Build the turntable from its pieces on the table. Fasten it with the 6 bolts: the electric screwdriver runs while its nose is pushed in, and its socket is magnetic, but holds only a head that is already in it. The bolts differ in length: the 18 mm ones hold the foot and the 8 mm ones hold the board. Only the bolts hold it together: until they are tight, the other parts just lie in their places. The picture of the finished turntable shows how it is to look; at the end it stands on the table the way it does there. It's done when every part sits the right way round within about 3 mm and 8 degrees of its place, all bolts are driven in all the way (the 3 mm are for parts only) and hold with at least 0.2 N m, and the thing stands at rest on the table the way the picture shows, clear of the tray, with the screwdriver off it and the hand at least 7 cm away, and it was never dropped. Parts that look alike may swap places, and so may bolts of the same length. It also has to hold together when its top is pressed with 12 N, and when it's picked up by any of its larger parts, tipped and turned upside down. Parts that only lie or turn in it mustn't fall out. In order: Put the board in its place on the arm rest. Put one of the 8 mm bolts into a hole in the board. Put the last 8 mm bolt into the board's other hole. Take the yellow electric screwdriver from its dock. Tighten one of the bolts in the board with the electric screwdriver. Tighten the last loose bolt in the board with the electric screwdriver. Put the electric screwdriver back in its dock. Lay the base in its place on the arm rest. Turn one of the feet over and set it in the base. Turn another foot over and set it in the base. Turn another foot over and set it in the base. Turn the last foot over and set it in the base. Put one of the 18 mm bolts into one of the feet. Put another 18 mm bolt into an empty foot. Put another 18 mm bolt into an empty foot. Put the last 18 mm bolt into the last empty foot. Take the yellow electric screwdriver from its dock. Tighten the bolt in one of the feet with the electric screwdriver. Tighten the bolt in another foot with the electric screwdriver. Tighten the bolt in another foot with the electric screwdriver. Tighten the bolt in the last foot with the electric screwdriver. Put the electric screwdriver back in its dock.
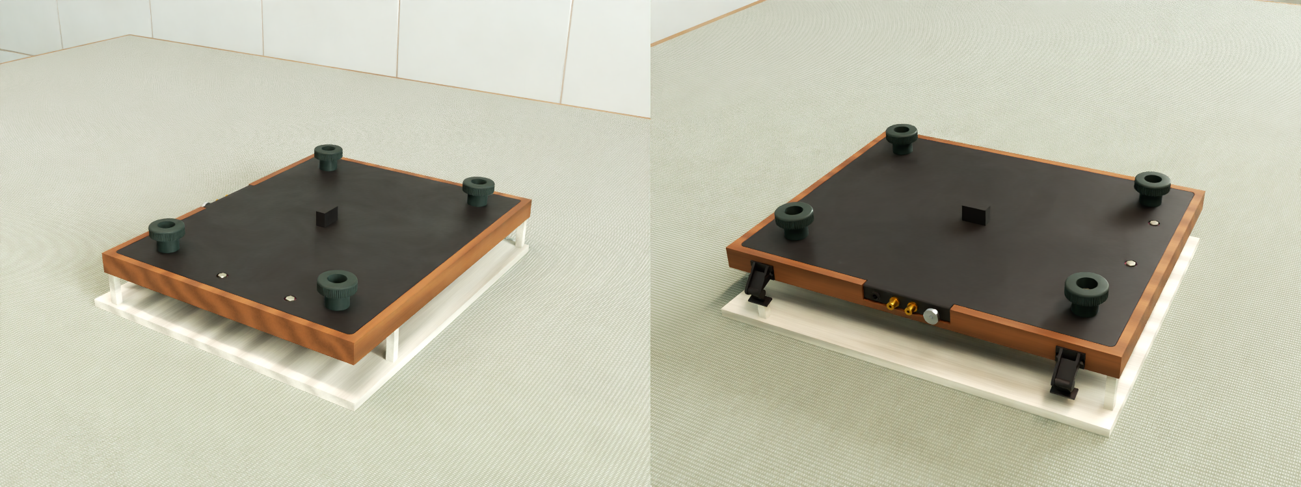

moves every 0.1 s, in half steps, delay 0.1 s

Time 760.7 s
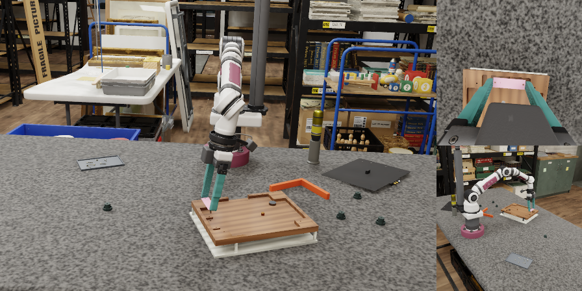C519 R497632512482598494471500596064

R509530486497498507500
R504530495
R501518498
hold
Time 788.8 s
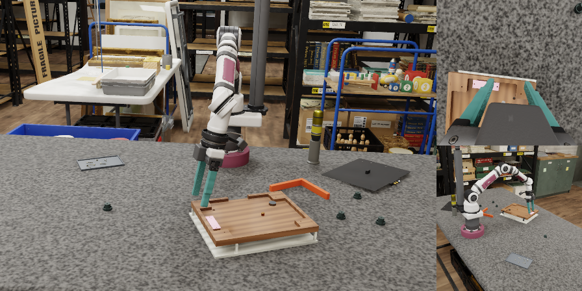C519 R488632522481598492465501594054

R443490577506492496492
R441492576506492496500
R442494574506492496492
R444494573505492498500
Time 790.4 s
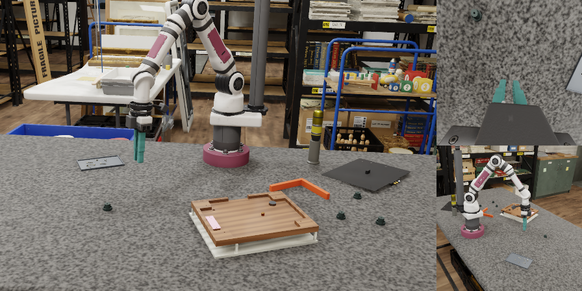C519 R440632584495600497443499582013

R439512577503492497500
R437512577503490497495
R437514577505490498500
R440512573505492498500
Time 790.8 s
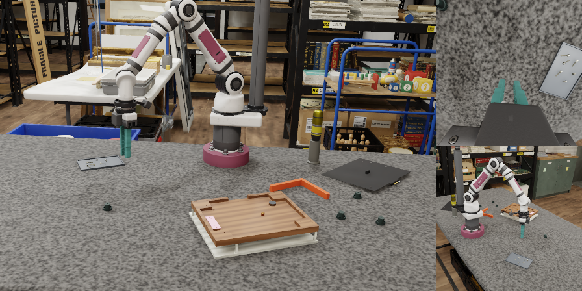C519 R426635601498600499437500578011

R451510561503494497500
R465508542503496499500
R481504523
R493502508502498501500
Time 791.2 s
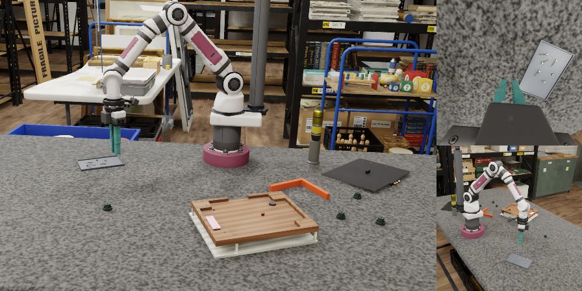C519 R417637612501600500434500575011

hold
hold
hold
hold
hold
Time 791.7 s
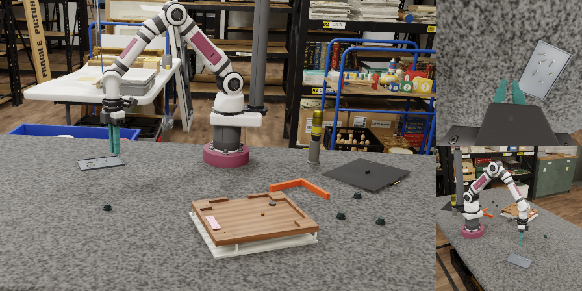C519 R417637613500600501434500575011

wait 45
R497500503500508500500
R490498509500520500500
R486500514502528501500
R482500519501534503500
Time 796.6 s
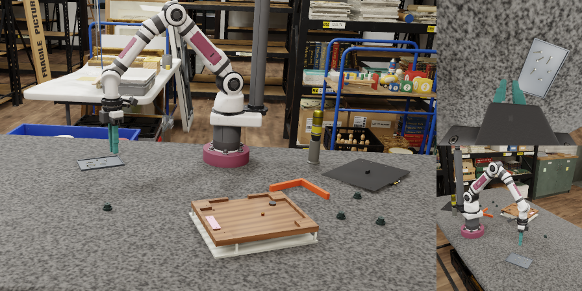C519 R415637614500600501441500581011

R480502520501536503500
R480504520500538500500
R482504519500536500500
R483504517501534503500
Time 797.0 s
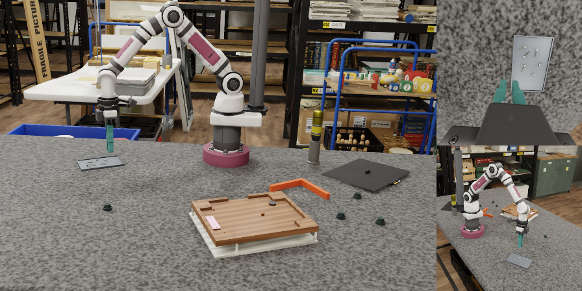C519 R411638619500600501466499594011

R481504516501534503500
R482504519499536502500
R481506521499538502500
R480506518502538501500
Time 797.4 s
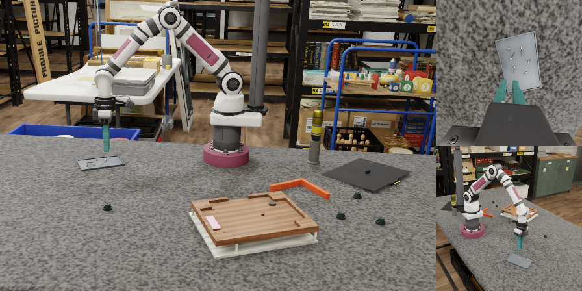C519 R407638624499600501492499600011

R480506518502536501500
R482506519501536503500
R482506519499536502500
R480506518499536502500
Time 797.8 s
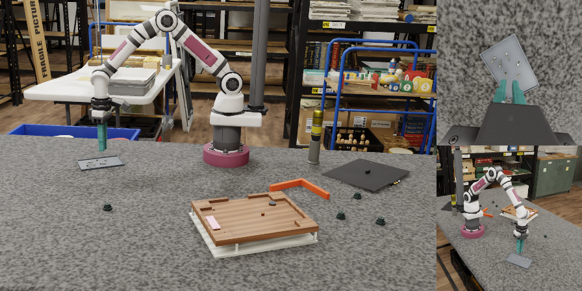C519 R403640628499600502520499598011

R480514518499536502500
R482526519501534503500
R485534516501524503500
R493536508499512502500
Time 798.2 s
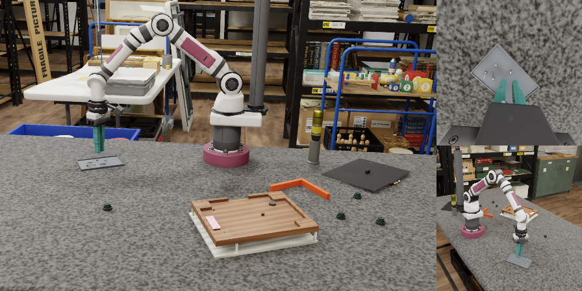C519 R399644633498600502544499590011

R497528501
hold
hold
hold
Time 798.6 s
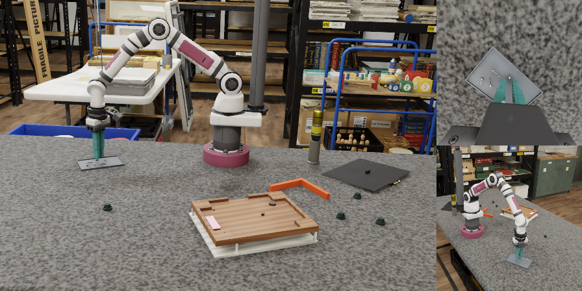C519 R399649633498600501547500588011

R500500500500502500500
hold
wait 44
R498504499500502500500
R496506500500506500500
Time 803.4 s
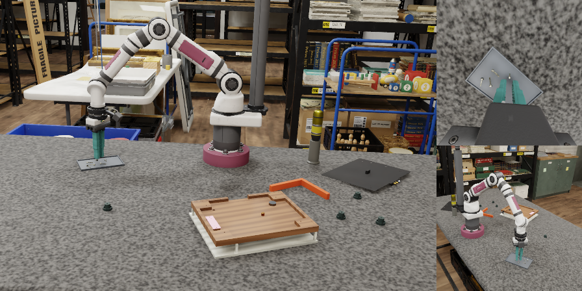C519 R399649633498600501548500588011

R496506500500506500500
R499508502
R501512503
R500514500
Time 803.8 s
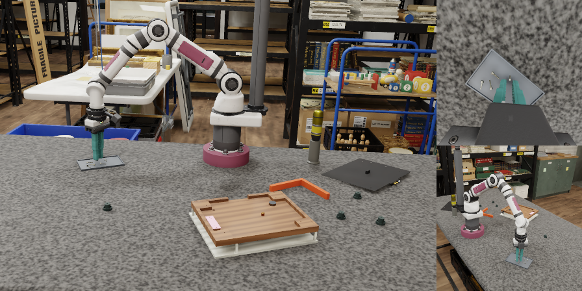C519 R398650634498600501551500586011

R501512498
R501506498
R500502500
R500502500500500500489
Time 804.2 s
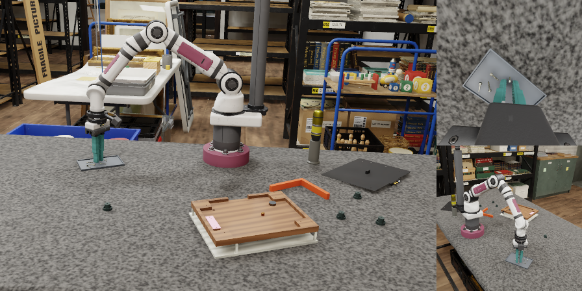C519 R398652633498600501551500586011

hold
hold
hold
hold
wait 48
